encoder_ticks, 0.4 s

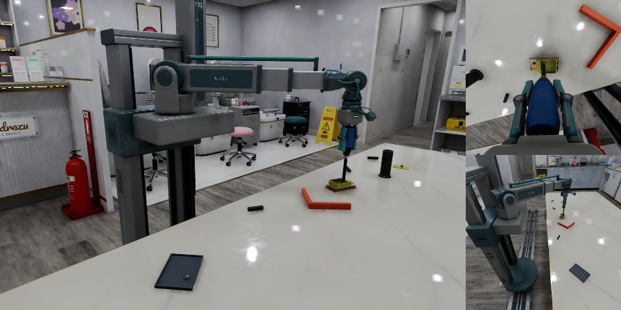R joints -40 89 83 87 0 -89 59, 534 406 164, 0 1 -100, -33 -94 -1, 36. Torso joints 671. Base. Camera 1033 -630 425, -70 66 -27, 69 73 0
1596,3063,83,87,2050,1034,2722,36,671,0,0,2048

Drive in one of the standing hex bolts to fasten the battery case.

1596,3058,83,87,2050,1039,2722,19,671,0,0,2048
